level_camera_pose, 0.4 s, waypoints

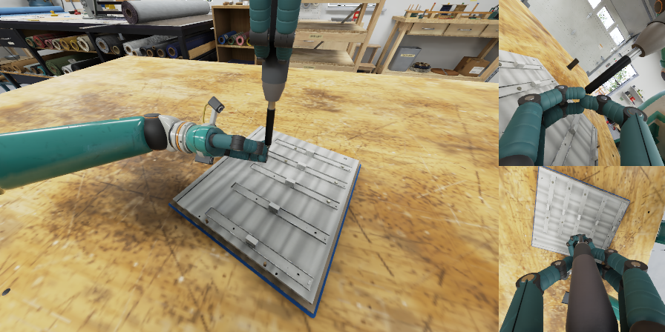R 29 32 223, -3 100 -3, -25 -3 -97, 21, tips 0 -19 143, 12 21 146, -12 18 146. L 34 182 216, 95 -4 -31, -24 -71 -66, 0, tips 0 6 128, 12 -4 130, -12 -4 130. Base. Head 15 45. Camera 277, 0 71 71, 100 0 0
R507508306497600497475497403021t500500500i500500500m500500500 L508546304595496469476429434000t500500500i500500500m500500500 B500500500 E500500

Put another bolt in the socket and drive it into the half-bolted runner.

R507508305497600497488497401006t500522490i500478491m500484494 Lt500498499i500501499m500501499 E499500
